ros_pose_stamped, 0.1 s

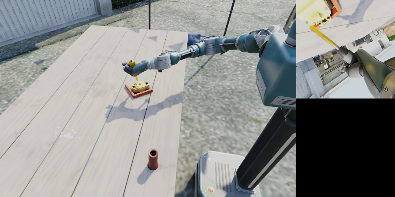R 734 -169 958, 93 -33 13, 35 78 -52, 0, tips 10 51 119, 20 37 118, 6 40 73, -10 40 71, -22 38 68. Base. Camera 422 677 1538, 15 -71 -69, -98 -20 -1
pose: {position: {x: 0.7337, y: -0.1695, z: 0.9578}, orientation: {x: -0.068, y: 0.655, z: -0.324, w: 0.680}}
gripper: {position: 0.0000}
thumb: {thumb_x: 0.0096, thumb_y: 0.0512, thumb_z: 0.1191}
index: {index_x: 0.0195, index_y: 0.0373, index_z: 0.1176}
middle: {middle_x: 0.0064, middle_y: 0.0397, middle_z: 0.0725}
ring: {ring_x: -0.0101, ring_y: 0.0398, ring_z: 0.0710}
little: {little_x: -0.0224, little_y: 0.0378, little_z: 0.0684}
base: {forward: 0.0000, left: 0.0000, turn_left: 0.000}

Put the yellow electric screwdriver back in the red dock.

pose: {position: {x: 0.7334, y: -0.1687, z: 0.9609}, orientation: {x: -0.068, y: 0.657, z: -0.323, w: 0.678}}
gripper: {position: 0.0003}
thumb: {thumb_x: 0.0183, thumb_y: 0.0724, thumb_z: 0.1082}
index: {index_x: 0.0214, index_y: 0.0269, index_z: 0.1096}
middle: {middle_x: 0.0067, middle_y: 0.0396, middle_z: 0.0687}
ring: {ring_x: -0.0104, ring_y: 0.0401, ring_z: 0.0668}
little: {little_x: -0.0209, little_y: 0.0392, little_z: 0.0597}
